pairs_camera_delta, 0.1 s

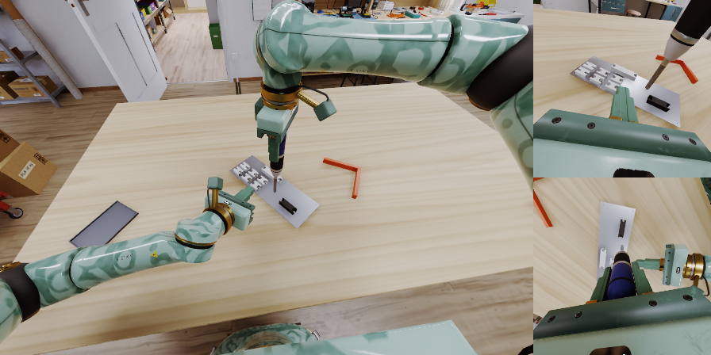R 24 -62 434, 0 62 79, -37 73 -58, 33. L -49 39 534, 41 -38 83, 89 35 -28, 0. Base. Camera 520, 0 -63 -78

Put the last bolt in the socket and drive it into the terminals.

R: position x=+20 y=+13 z=+7 rotation rx=-0.5 ry=+2.8 rz=+3.5 grip=-10 | L: position x=+28 y=+1 z=+6 rotation rx=-11.5 ry=-1.3 rz=+8.7 grip=+1 | base forward=+0 left=+0 turn_left=+0.0
